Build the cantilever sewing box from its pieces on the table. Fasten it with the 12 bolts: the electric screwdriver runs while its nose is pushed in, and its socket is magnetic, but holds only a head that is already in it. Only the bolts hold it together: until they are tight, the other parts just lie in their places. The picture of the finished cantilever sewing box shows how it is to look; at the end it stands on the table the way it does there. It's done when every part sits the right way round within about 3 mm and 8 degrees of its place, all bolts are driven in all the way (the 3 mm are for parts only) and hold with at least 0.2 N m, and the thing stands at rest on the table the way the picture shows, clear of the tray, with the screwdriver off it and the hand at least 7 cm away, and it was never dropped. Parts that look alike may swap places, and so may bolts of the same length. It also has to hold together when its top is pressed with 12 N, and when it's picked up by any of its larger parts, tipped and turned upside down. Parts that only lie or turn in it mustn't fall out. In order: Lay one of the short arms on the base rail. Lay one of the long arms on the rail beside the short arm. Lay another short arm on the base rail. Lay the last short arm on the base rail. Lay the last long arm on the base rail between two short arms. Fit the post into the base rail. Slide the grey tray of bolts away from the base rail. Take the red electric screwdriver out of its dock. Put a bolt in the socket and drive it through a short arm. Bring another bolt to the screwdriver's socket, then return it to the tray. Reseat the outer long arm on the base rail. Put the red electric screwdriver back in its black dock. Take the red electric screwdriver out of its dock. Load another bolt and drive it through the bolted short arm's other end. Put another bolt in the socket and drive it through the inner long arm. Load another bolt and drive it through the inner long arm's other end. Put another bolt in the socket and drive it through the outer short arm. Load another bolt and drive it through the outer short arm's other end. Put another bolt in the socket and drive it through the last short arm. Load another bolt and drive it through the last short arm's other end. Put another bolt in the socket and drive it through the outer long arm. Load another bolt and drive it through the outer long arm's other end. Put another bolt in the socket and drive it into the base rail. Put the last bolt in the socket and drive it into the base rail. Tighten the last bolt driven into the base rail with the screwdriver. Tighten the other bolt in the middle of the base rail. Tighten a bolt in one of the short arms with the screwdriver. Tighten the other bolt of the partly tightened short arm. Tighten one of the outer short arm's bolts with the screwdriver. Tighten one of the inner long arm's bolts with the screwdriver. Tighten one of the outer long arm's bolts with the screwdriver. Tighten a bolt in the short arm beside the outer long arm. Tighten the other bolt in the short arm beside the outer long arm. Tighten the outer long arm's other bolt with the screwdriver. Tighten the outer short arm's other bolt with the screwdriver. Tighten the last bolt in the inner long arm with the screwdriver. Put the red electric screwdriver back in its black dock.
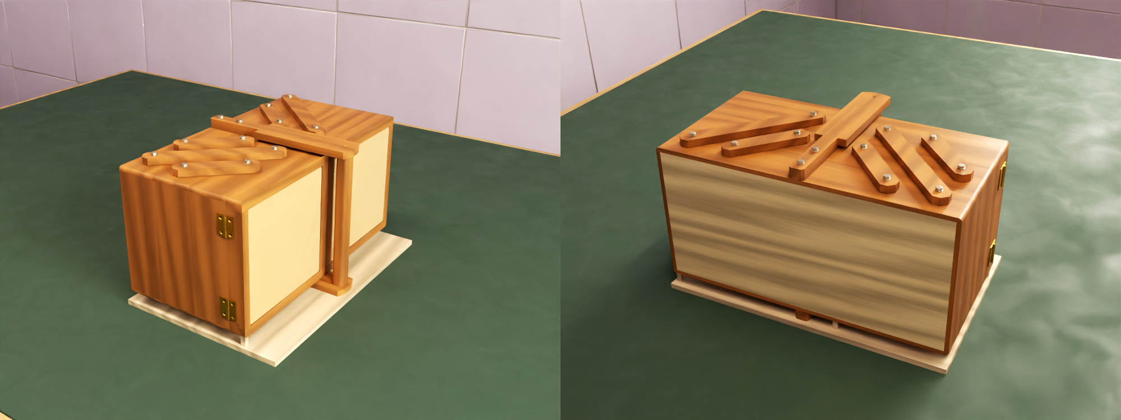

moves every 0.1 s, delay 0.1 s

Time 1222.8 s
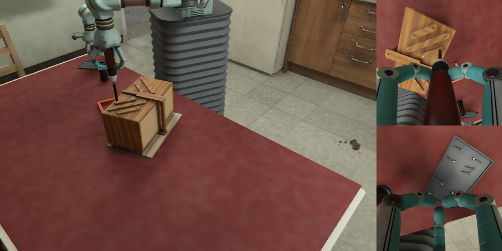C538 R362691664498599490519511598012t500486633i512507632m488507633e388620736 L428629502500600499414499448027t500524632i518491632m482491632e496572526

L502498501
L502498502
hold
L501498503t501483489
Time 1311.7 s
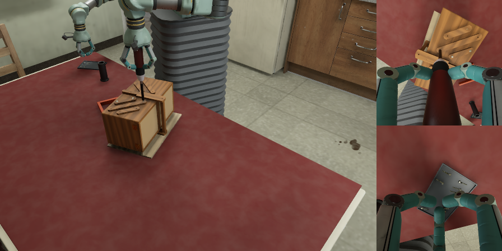C538 R348691665498599490517510598011t500487633i512507632m488507633e386619730 L454628503500600498415499448026t500523632i518491632m482491632e522579524

L498498501
L499498500
L500498499
L502498500
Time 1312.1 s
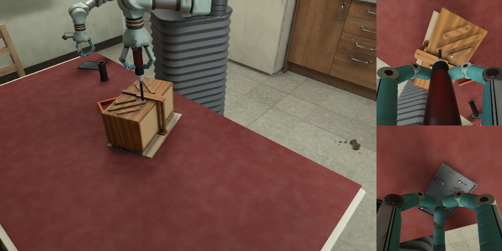C538 R348691665498599490517510598011t500487633i512507632m488507633e386619730 L453628503500600499415499448026t500523632i518491632m482491632e521578524

hold
L503497502
L503497503
hold
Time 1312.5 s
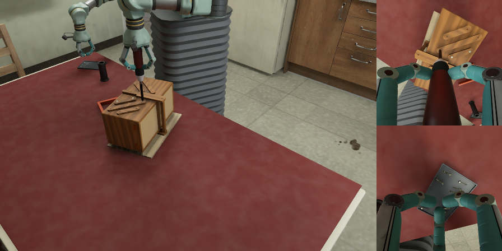C538 R348691665498599490517510598011t500487633i512507632m488507633e386619730 L454629502500600499415499448026t500523632i518491632m482492632e521578524

L501497503
L500497503
L499497502
hold
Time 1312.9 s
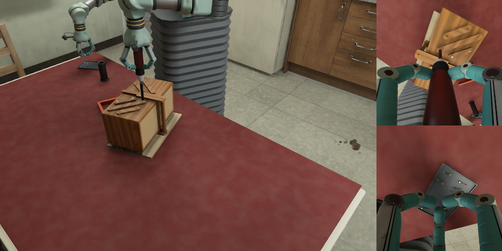C538 R348691665498599490517510598011t500487633i512507632m488507633e386619730 L454629503500600499415499448026t500523632i518491632m482492632e522579524

L500497501
L501498501
hold
hold
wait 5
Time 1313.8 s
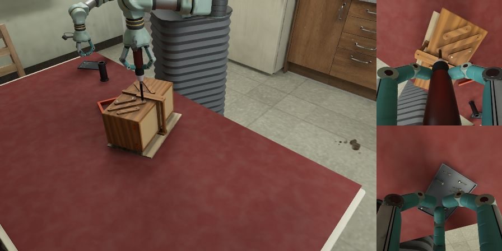C538 R348691665498599490517510598011t500487633i512507632m488507633e386619730 L453629502500600499415499448026t500523632i518491632m482492632e521578524

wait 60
Li481512485
hold
hold
R500504499
R498512495500501500500
R495524489 L501499502
R492533485500502500500 L501501501
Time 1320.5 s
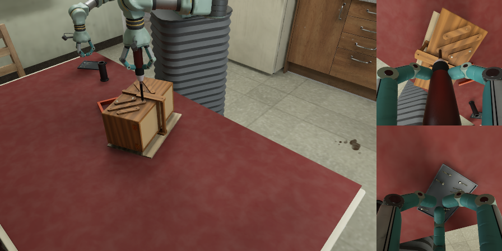C538 R348692665498599490517510598011t500487633i512507632m488507633e386619730 L453629502500600498415499448026t500523632i518491632m482492632e521578524

R492537485500502500500 L501502501
R493533489 L501503501
R496527494 L502503501
R498521498 L502503502
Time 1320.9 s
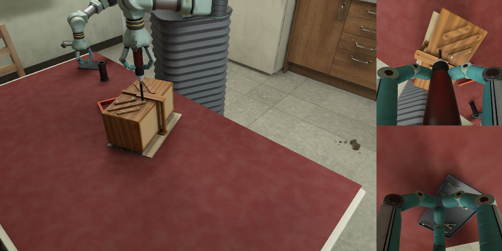C538 R346702661498599490519510598011t500487633i512507632m488507633e387625721 L453629502500600498415499448026t500523632i518491632m482491632e521579524

R500516500
R500513501
R500509501t500501499i499499499m501499499 L501502501
R500506501t500503498i496498498m504497497 L501502501
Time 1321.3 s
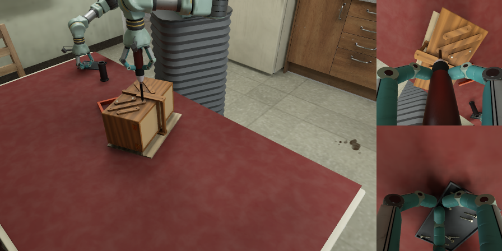C538 R345708660498599490519510598011t500487633i512507632m488507633e388628718 L454629503500600498415499448026t500523632i518491632m482492632e522579524

R501506501t500505497i495497497m507496496
Ri495497497
Rt500503498m505497497
Rt500503499
